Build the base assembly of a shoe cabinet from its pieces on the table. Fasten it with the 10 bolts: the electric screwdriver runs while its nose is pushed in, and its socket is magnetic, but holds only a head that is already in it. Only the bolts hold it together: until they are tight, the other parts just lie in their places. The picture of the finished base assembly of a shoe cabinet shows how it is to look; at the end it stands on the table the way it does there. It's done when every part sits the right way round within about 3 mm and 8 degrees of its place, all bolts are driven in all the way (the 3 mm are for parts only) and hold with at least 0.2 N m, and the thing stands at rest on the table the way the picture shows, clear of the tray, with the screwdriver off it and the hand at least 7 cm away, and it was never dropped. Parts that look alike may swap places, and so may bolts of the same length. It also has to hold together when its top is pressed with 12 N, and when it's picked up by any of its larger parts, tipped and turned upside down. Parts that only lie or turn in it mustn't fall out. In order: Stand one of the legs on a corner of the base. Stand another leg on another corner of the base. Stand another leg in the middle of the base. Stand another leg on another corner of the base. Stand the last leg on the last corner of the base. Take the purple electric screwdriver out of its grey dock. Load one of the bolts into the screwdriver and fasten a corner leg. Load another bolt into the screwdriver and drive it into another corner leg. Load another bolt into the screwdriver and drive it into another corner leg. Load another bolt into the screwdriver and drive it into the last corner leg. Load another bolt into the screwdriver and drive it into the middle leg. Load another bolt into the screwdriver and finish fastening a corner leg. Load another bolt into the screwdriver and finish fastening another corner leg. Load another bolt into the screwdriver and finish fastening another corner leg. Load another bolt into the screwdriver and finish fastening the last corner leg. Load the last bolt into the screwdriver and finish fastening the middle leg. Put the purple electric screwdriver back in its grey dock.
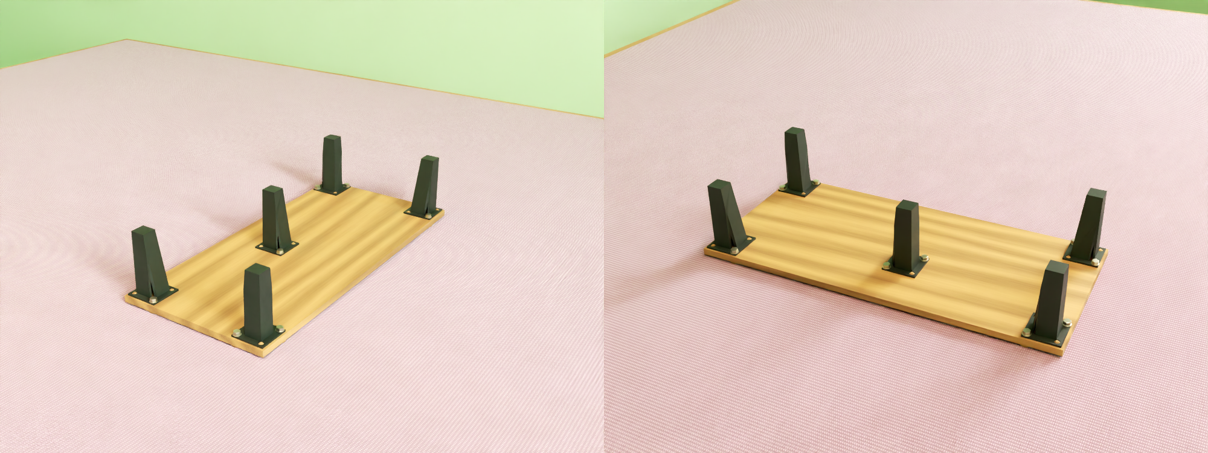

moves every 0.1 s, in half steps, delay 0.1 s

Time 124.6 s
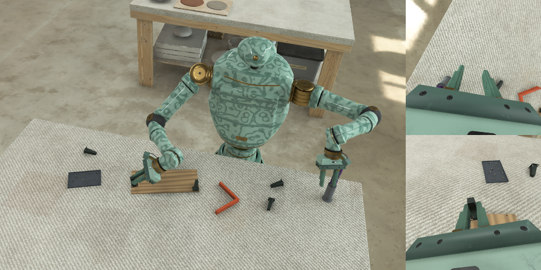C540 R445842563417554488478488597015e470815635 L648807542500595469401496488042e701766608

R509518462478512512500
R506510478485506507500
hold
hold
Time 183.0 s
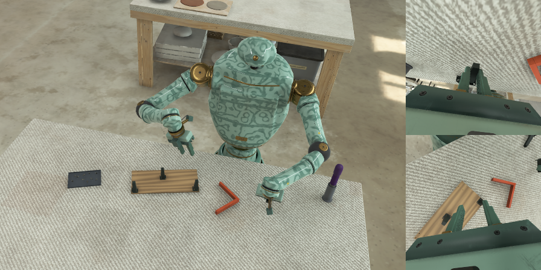C540 R507820593535593507584471454042e453802646 L594845560516586548405500531015e644790575

L427460555478520510500
L422468560474522515500
L419476558473524521500
L417482556472526526500
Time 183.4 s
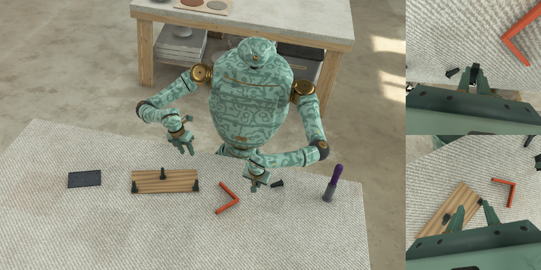C540 R507820593535593507584471454042e453802646 L578837571514595529411499546015e640789575

L417486556473528530500
L417490556474530533500
L419494554473530538500
L419498554473530542500
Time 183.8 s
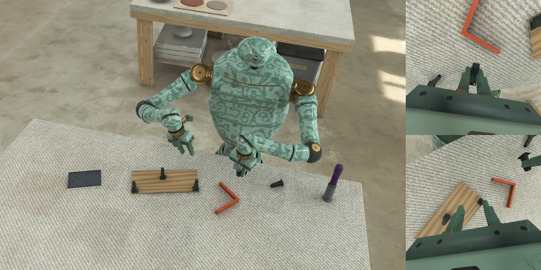C540 R507820593535593507584471454042e453802646 L563835582500599511422493562015e634794576

L419504554474530544500e474588546
L419508554474530546500
L419512554474530548500
L421514556474530548500
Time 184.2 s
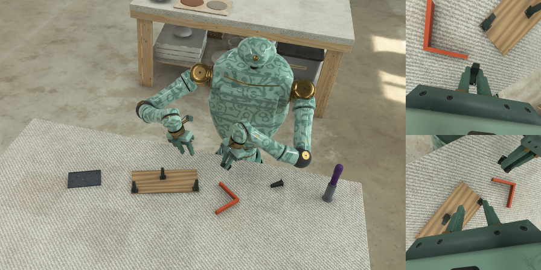C540 R507820593535593507584471454042e453802646 L545836593469595495442485580015e628811585

L423518555474528548500
L427520555475528550500
L431524554473528552500
L433526553473526552500
